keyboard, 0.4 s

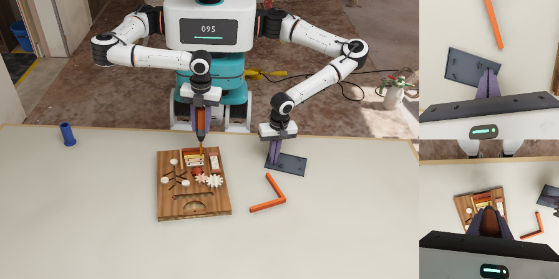R -29 807 985, -1 100 0, 97 1 -23, 33. L 240 959 983, 0 100 0, -99 0 -15, 2. Base. Camera 975, 0 66 75, 100 0 0

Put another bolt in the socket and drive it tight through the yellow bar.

R> f1 q1 x10 L> z3
